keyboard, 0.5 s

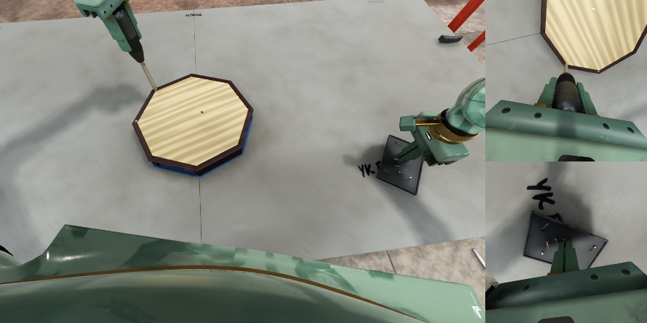R 412 465 232, 0 100 1, -10 -1 100, 2. L -255 294 448, 0 100 0, -29 0 -96, 36. Base. Camera 488, 0 90 43, 100 0 0

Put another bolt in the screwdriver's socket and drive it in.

R> a76 r46 w10 i2 e6 j19 x2 L> f2 x22
